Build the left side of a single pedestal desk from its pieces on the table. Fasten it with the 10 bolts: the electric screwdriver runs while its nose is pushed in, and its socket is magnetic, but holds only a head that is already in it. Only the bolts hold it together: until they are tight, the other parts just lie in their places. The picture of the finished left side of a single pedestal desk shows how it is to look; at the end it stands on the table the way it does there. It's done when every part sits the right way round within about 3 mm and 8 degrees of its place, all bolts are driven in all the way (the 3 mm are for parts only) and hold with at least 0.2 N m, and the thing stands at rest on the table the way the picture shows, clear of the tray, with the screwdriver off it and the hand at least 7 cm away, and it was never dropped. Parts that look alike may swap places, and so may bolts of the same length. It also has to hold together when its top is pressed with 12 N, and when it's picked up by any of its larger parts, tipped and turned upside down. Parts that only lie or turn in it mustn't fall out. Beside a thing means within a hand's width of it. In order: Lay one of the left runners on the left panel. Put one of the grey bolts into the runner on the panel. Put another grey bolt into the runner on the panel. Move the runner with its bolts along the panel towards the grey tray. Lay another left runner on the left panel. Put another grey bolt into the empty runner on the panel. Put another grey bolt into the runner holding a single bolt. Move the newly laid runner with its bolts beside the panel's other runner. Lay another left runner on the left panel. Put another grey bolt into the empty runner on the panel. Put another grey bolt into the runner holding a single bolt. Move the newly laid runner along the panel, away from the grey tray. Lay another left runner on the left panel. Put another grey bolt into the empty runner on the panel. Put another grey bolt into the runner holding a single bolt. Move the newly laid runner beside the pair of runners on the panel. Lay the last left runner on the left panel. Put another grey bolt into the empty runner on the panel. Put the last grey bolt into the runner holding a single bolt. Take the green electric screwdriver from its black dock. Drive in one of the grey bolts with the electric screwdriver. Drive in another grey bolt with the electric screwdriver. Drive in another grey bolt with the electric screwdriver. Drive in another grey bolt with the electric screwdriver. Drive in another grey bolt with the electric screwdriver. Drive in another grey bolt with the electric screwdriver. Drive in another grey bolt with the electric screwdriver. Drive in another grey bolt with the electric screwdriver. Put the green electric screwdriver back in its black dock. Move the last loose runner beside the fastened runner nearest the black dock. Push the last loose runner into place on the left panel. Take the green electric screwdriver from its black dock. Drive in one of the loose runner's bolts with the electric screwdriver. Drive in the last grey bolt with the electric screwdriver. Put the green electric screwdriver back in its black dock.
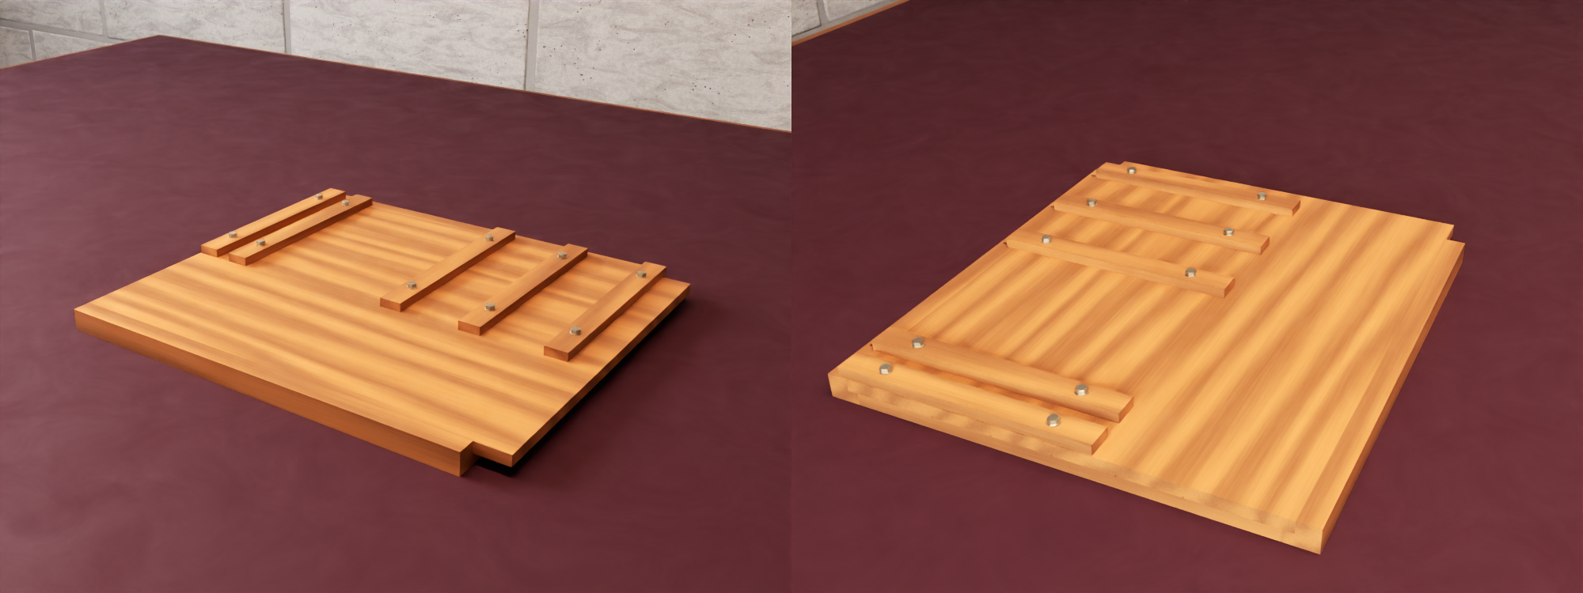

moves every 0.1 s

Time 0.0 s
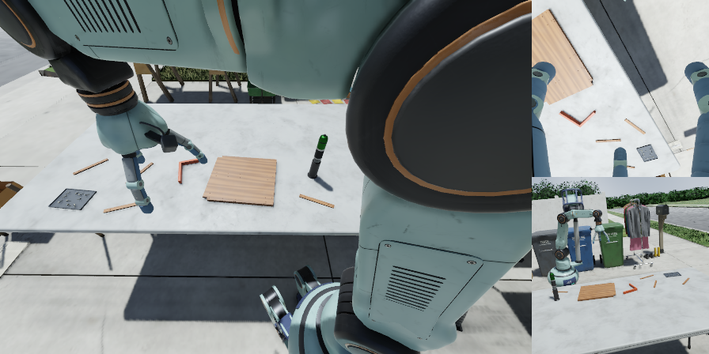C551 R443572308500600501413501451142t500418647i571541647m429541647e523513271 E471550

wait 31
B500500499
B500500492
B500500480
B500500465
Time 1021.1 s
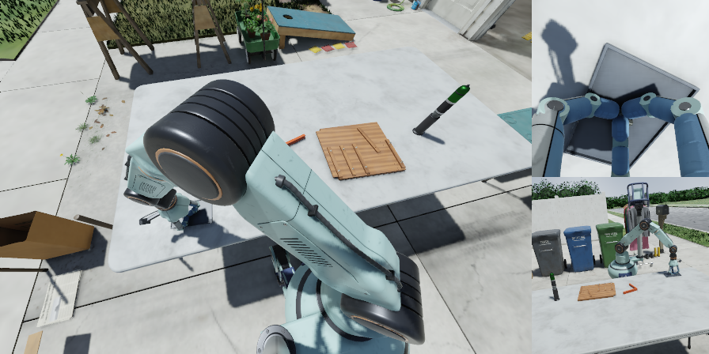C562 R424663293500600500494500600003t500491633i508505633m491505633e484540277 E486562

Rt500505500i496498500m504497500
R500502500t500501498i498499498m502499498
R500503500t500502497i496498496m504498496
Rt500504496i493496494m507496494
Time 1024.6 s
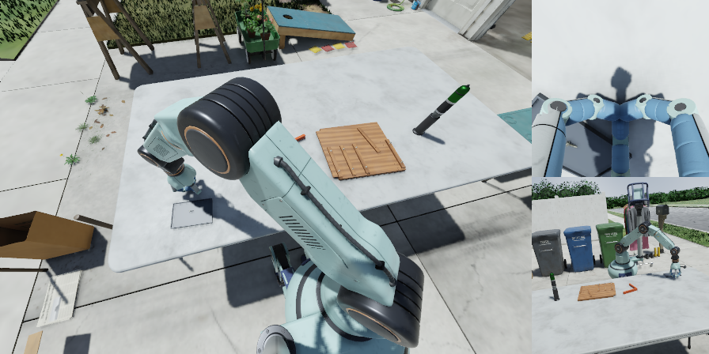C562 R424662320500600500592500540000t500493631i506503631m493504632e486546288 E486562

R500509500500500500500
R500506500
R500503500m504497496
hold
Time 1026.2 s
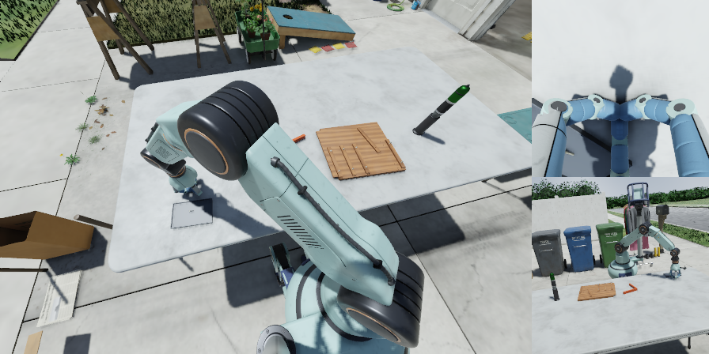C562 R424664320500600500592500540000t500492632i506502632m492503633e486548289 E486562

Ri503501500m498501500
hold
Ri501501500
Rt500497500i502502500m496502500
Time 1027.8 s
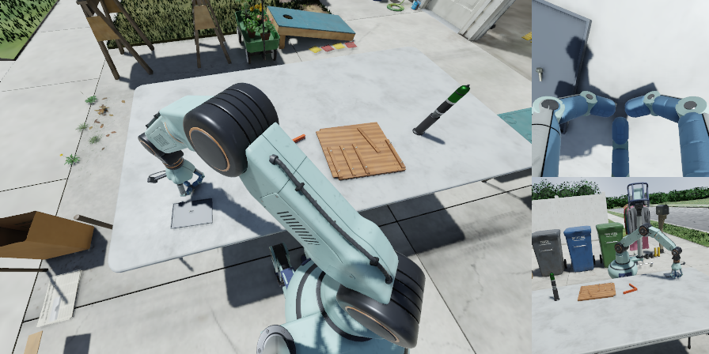C562 R423660321501599488495512599013t500485633i512507633m488507632e486550291 E486562

R499498501496463504500
R499499501496463505500
R499499502496463505500
R499498501496463506500
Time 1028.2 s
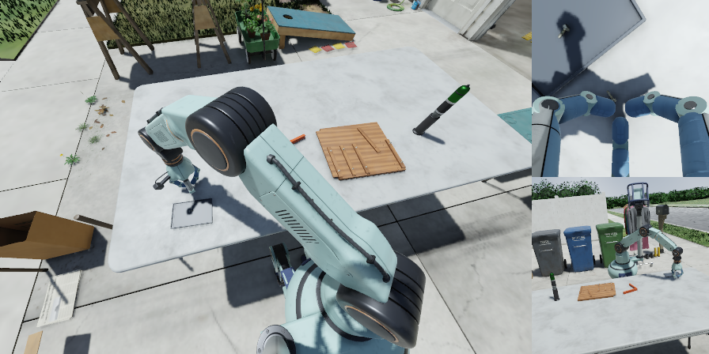C562 R423659321502599483442515580013t500485633i512507633m488507632e485553293 E486562

R498498501495464507500
R499499501495463507500
R499499501496464507500
R499498502496464508500
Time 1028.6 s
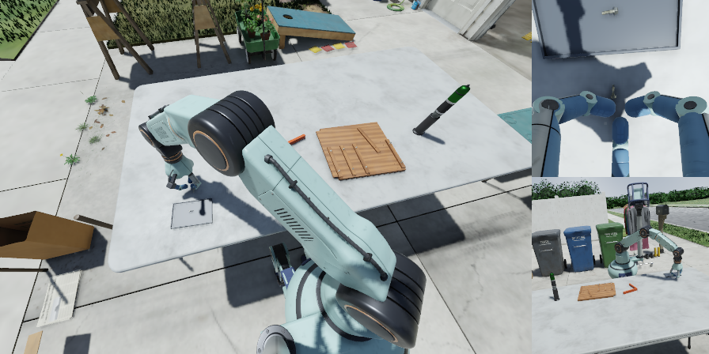C562 R423659321503597477407511536013t500485633i512507633m488507632e485555294 E486562

R499498501495464508500
R499499501495464509500
R499499501496463510500
R499498501496464510500
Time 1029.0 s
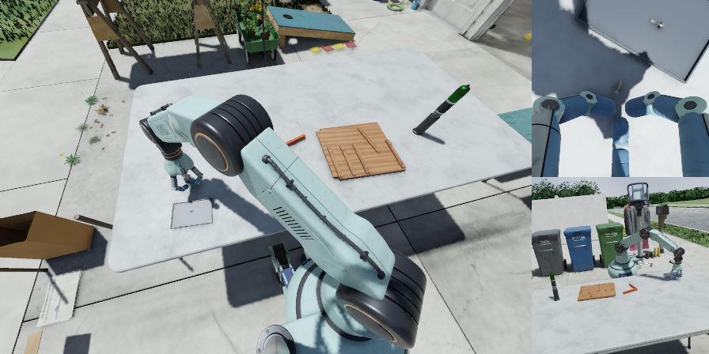C562 R422658322504596472402498480013t500485633i512507633m488507632e484558296 E486562

R499498501495465510500
R499499502495469509500
R499500501497476507500
R500499500498485505500
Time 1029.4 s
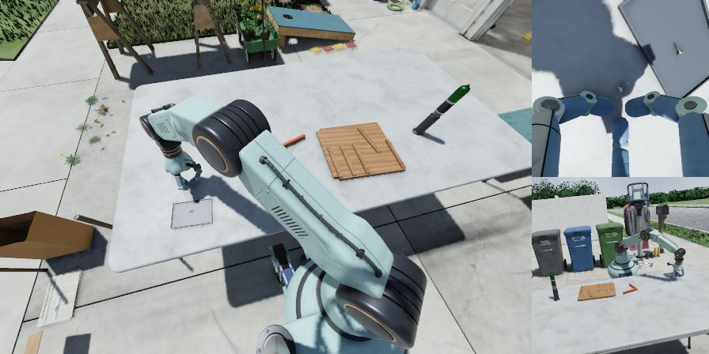C562 R422657322505595468420485443013t500485633i512507633m488507632e483561297 E486562

R500499500
hold
R500500500500500500500
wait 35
R500501499
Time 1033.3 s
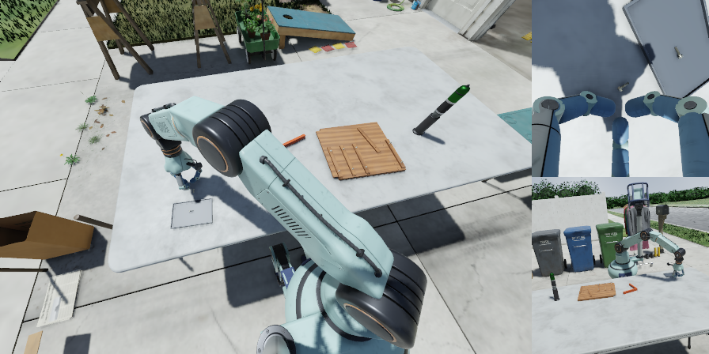C562 R422657322505594468421484441013t500485633i512507633m488507632e484561297 E486562

R502504497
R505507494500501500500
R507510492500503500500
R507512492
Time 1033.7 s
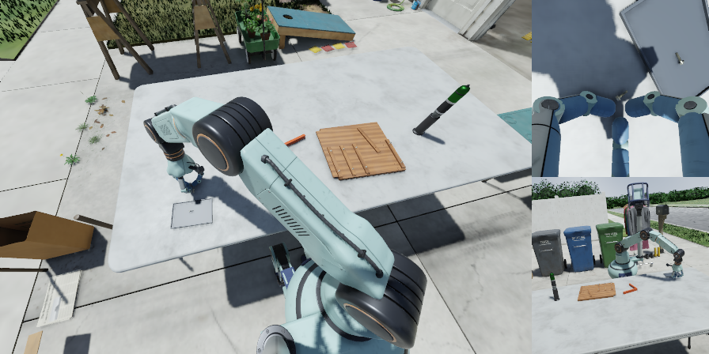C562 R424660320504594467420483442013t500485633i512507633m488507632e484559297 E486562

R504511495500501500500
R501508498
R501505500
hold
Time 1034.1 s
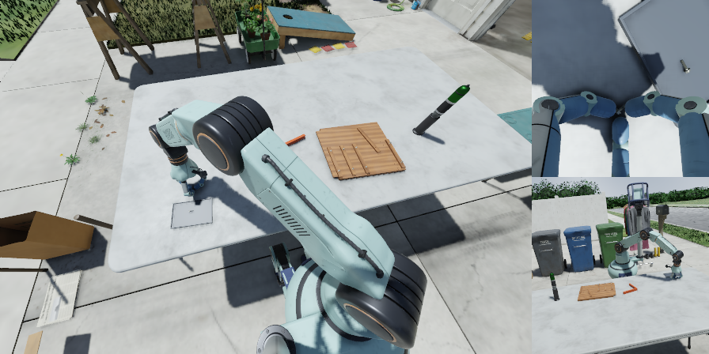C562 R425664319504595467419483443012t500486632i512507633m488508632e484560297 E486562

Rm500500501
hold
hold
Rm499499501
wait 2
Rt500504501i496498500m503497501
hold
Rt500504500i495497500m504497500
R500502499t500505500i495497500m504497500
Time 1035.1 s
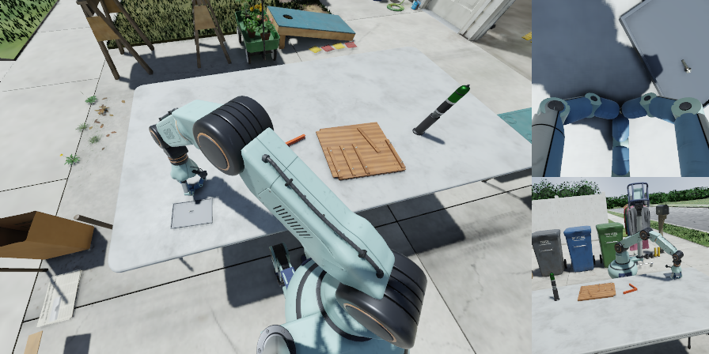C562 R425664319503595468419483443004t500490632i509505633m491506633e484560297 E486562

Ri495497500m504497500
Rt500500499i499500500m501499500
Rt500502497i497498497m504498496
Rt500503497i496498496m505497495
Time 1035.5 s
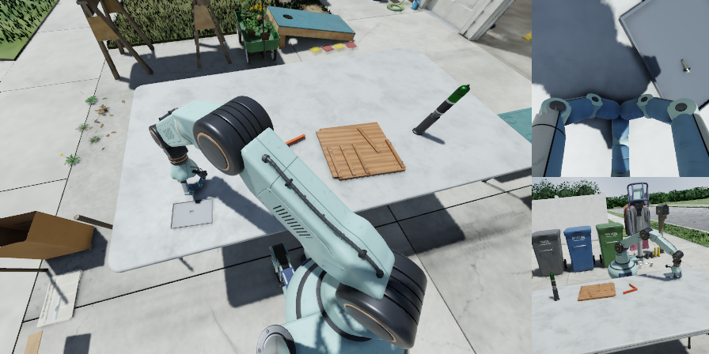C562 R425663319503595468419483443001t500491632i507504632m492505633e484560297 E486562

hold
R500502499i498499499
hold
Ri498499500
hold
Rt500504498
Rm504496497
hold
hold
Ri499499500m505496496
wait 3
R500501499
R500500499i499499501
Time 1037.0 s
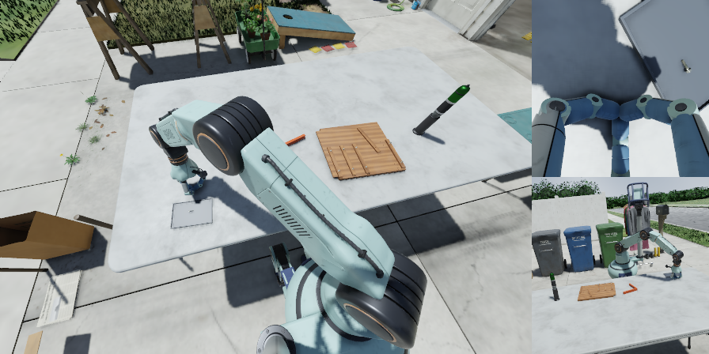C562 R425664319503595468419483443000t500491632i506503631m492504632e484560297 E486562

R500498499t500504497
R500496499m505496496
R500494498505500501500
R501493496511500502500i498499499
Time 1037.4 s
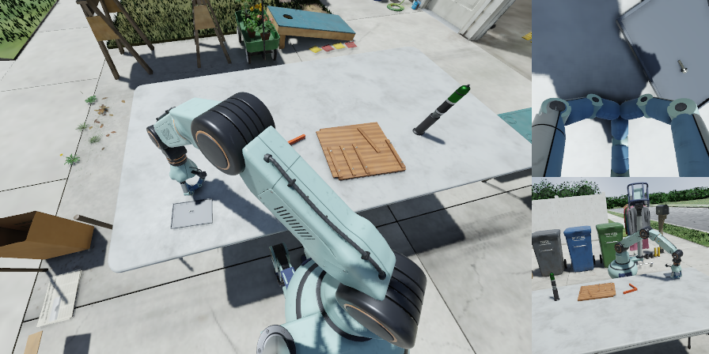C562 R425662318503596472420486442000t500491632i507504633m493504632e485557295 E486562

R502493492517500502500
R502496490523499502500
R502497489526499502500i497498498
R502497488527499503500
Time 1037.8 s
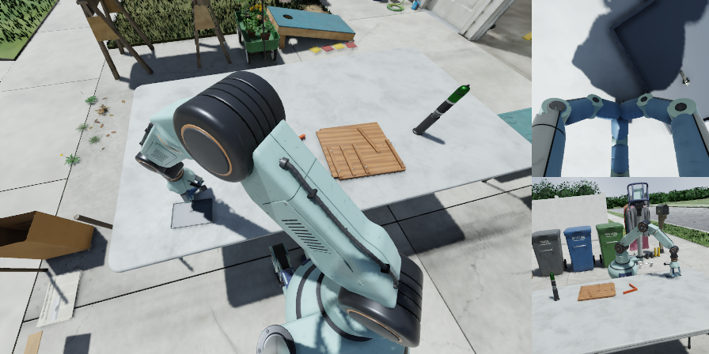C562 R426660315499600507421503439000t500492632i507504633m493503632e487543286 E486562

R501498488525499503500
R500500489522499503500
R500502491514499502500
R500503492
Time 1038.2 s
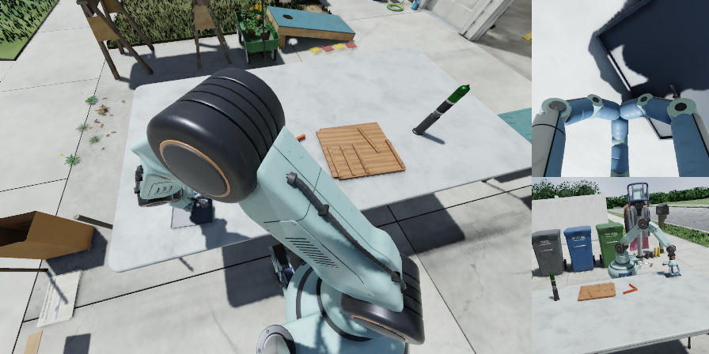C562 R426660311494595532422516440000t500492632i507503633m493503632e487537277 E486562

R501502494499500499500m504498497
R501501495495500499500
R501500495494500499500
R501499496495500499500
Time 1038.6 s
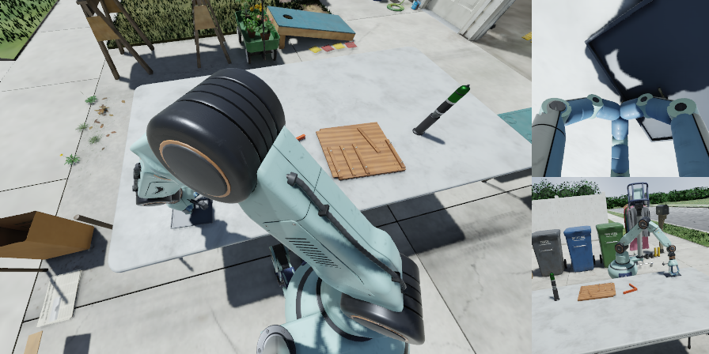C562 R426660308496596526422513439000t500492632i507504633m493504632e487537277 E486562

R500498499498500500500
R500497502502500500500
R500496505506501501500t500503498
R499495506509501501500
